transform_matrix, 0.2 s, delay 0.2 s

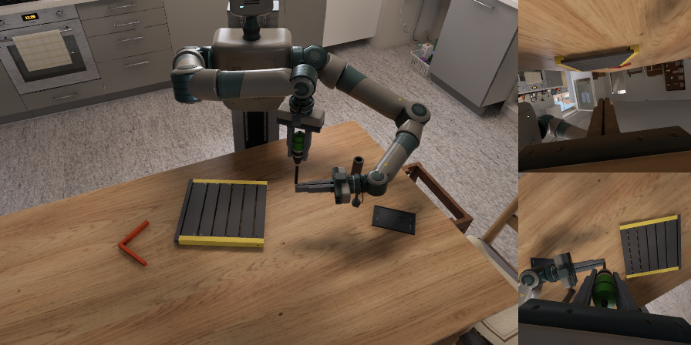R 552 167 313, 0 0 -100, -34 -94 0, 37. L 551 178 158, 0 -99 -11, 100 0 0, 2. Base. Camera 1431 92 1114, -70 -4 -71, -4 100 -2
right matrix: 0.940 -0.342 -0.004 0.552 -0.342 -0.940 0.002 0.167 -0.004 -0.001 -1.000 0.313; gripper: 0.037
left matrix: 0.000 1.000 -0.001 0.551 0.110 -0.001 -0.994 0.178 -0.994 0.000 -0.110 0.158; gripper: 0.002
base: 0.000 0.000 0.000

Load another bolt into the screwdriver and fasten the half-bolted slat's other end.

right matrix: 0.940 -0.342 -0.004 0.552 -0.342 -0.940 0.002 0.167 -0.004 -0.001 -1.000 0.314; gripper: 0.027
left matrix: 0.001 1.000 0.000 0.550 0.110 0.000 -0.994 0.178 -0.994 0.001 -0.110 0.162; gripper: 0.000
